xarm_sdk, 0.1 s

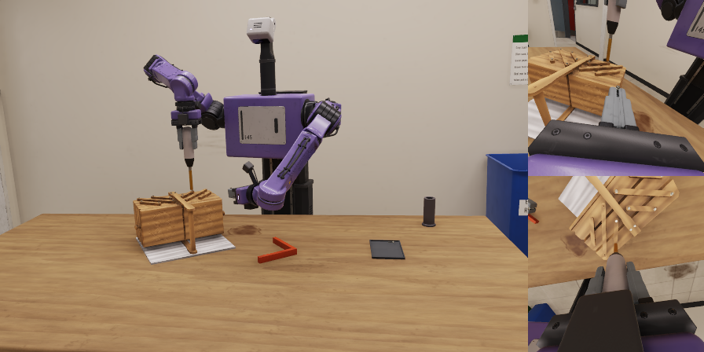R 431 -150 1075, 0 0 -100, 26 -96 0, 35. L 513 58 939, -49 -86 -15, -87 50 0, 2. Base. Camera 1859 765 1324, -89 -39 -21, -40 92 -4
right.set_servo_cartesian([431.5, -149.6, 1074.8, 179.9, 0.2, 15.3])
right.set_gripper_position(321)
left.set_servo_cartesian([513.4, 58.5, 938.6, -179.3, -81.3, -120.7])
left.set_gripper_position(17)
base.move(0.0, 0.0, 0.0)

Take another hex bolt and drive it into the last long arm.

right.set_servo_cartesian([471.1, -147.2, 1089.7, 179.8, -0.3, 15.3])
right.set_gripper_position(12)
left.set_servo_cartesian([512.9, 58.9, 938.8, -179.0, -81.3, -121.0])
left.set_gripper_position(0)
